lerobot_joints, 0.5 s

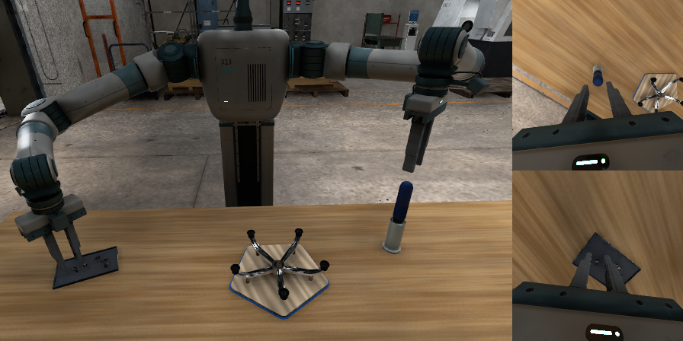R joints 55 60 -63 94 -107 87 158, 585 -452 29, 0 0 -100, -80 61 0, 28. L joints 85 65 -71 111 -87 105 -89, 533 404 264, 0 0 -100, 71 -71 0, 40. Torso joints 687. Camera 1173 22 586, -89 1 -46, 2 100 -1
{"right_j1.pos": 55.0, "right_j2.pos": 60.0, "right_j3.pos": -63.1, "right_j4.pos": 94.1, "right_j5.pos": -107.1, "right_j6.pos": 86.8, "right_j7.pos": 157.8, "right_grip.pos": 22, "left_j1.pos": 85.3, "left_j2.pos": 65.1, "left_j3.pos": -70.6, "left_j4.pos": 111.0, "left_j5.pos": -86.7, "left_j6.pos": 104.8, "left_j7.pos": -89.2, "left_grip.pos": 32, "t1.pos": 687.2}

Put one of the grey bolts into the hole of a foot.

{"right_j1.pos": 54.3, "right_j2.pos": 59.6, "right_j3.pos": -63.0, "right_j4.pos": 93.7, "right_j5.pos": -107.5, "right_j6.pos": 86.3, "right_j7.pos": 160.9, "right_grip.pos": 11, "left_j1.pos": 85.3, "left_j2.pos": 65.0, "left_j3.pos": -70.6, "left_j4.pos": 110.9, "left_j5.pos": -86.7, "left_j6.pos": 104.8, "left_j7.pos": -89.2, "left_grip.pos": 32, "t1.pos": 687.2}
